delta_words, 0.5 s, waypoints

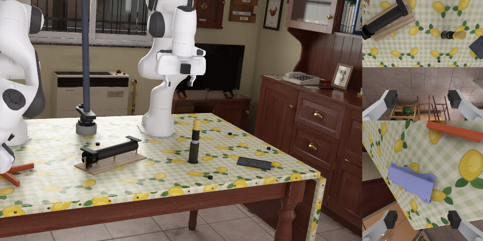R -595 565 1366, -51 81 30, 76 58 -28, 80. L 23 332 1719, 0 100 0, 90 0 44, 80. Camera 699, 2 27 96, 100 -9 0

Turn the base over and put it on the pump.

R left 47 down 52 near 9 tipnear 2 cw 6 tipleft 8 L right 0 tipaway 0
